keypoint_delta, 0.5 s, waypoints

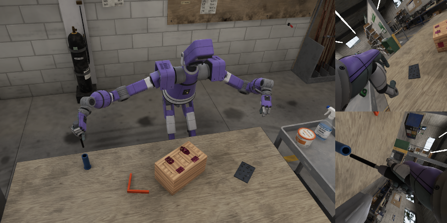R -530 1074 1042, -75 39 -53, 62 16 -77, 0, tips 64 96 79, 21 34 79, 6 28 63, -10 26 65. L 660 1090 1275, -5 94 -34, 15 34 93, 30, tips 16 -16 107, 16 -78 108, 6 -44 74, -10 -40 66. Base. Camera 1386, 2 64 77, 100 -3 0

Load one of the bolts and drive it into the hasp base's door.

R500498501501502500501502500t501499501i500499494m499503497r499503493 L500500500t499501500i500500499m500500499r500500500 B500500500
